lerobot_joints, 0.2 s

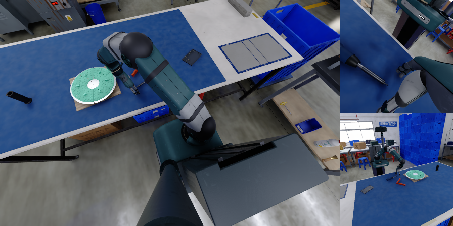R joints -32 49 79 79 -158, 501 244 29, 23 -11 -97, -95 -25 -20, 94, tips 17 -9 124, 20 103 125, 4 97 126. Torso joints 521. Base. Camera -7 155 686, 34 -12 -93, -33 -95 0
{"j1.pos": -32.1, "j2.pos": 49.0, "j3.pos": 78.7, "j4.pos": 79.0, "j5.pos": -158.5, "grip.pos": 97, "thumb_x.pos": 16.7, "thumb_y.pos": -8.5, "thumb_z.pos": 124.2, "index_x.pos": 20.3, "index_y.pos": 103.4, "index_z.pos": 124.9, "middle_x.pos": 4.0, "middle_y.pos": 96.6, "middle_z.pos": 125.9, "t1.pos": 520.8, "forward.pos": 0.0, "left.pos": 0.0, "turn_left.pos": 0.0}

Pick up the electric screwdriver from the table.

{"j1.pos": -32.1, "j2.pos": 49.0, "j3.pos": 78.7, "j4.pos": 79.0, "j5.pos": -158.5, "grip.pos": 100, "thumb_x.pos": 15.7, "thumb_y.pos": -11.3, "thumb_z.pos": 123.5, "index_x.pos": 21.0, "index_y.pos": 105.9, "index_z.pos": 124.0, "middle_x.pos": 4.1, "middle_y.pos": 105.8, "middle_z.pos": 125.6, "t1.pos": 520.8, "forward.pos": 0.0, "left.pos": 0.0, "turn_left.pos": 0.0}
